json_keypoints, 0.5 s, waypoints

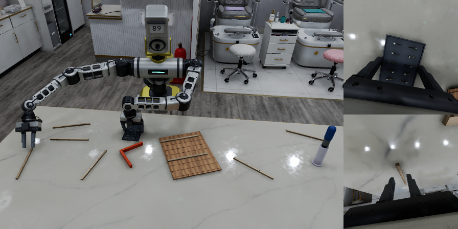R 508 -655 41, 67 8 -74, -11 99 1, 32. L 336 -137 18, -19 3 -98, 12 99 1, 96. Base. Camera 1526 90 940, -82 -1 -57, -1 100 0
{"right": {"points": [428.1, -664.6, 129.6, 511.2, -681.1, 40.8, 505.7, -629.9, 41.1]}, "left": {"points": [359.7, -140.2, 135.3, 343.5, -79.2, 18.0, 329.1, -194.1, 17.4]}, "base": [0.0, 0.0, 0.000]}

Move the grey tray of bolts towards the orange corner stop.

{"right": {"points": [427.5, -665.1, 129.9, 510.9, -681.2, 41.4, 504.8, -630.0, 41.4]}, "left": {"points": [358.1, -139.6, 131.3, 340.1, -87.0, 13.8, 328.5, -186.3, 13.6]}, "base": [-0.3, -0.1, 0.000]}
